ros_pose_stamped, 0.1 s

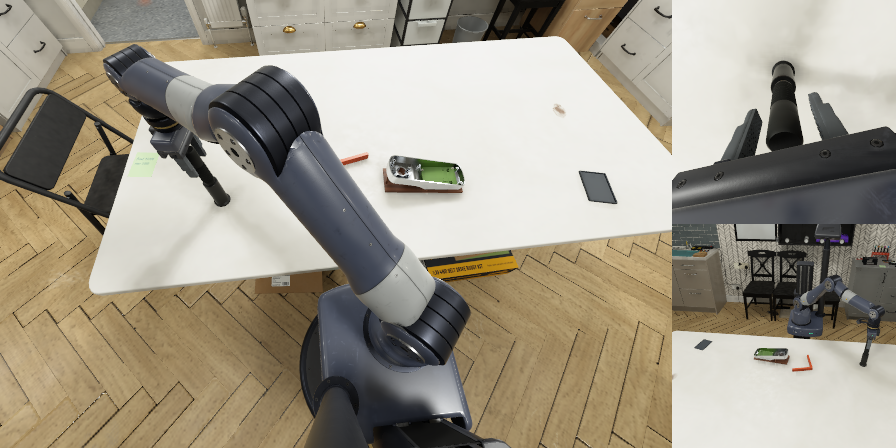R 473 445 171, 0 1 -100, -99 15 0, 56. Base. Camera 5 149 676, 46 -5 -88, -10 -100 0
pose: {position: {x: 0.4726, y: 0.4453, z: 0.1709}, orientation: {x: -0.650, y: 0.760, z: 0.003, w: 0.002}}
gripper: {position: 0.0565}
base: {forward: 0.0000, left: 0.0000, turn_left: 0.000}

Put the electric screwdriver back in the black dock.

pose: {position: {x: 0.4721, y: 0.4444, z: 0.2079}, orientation: {x: -0.650, y: 0.760, z: 0.003, w: 0.002}}
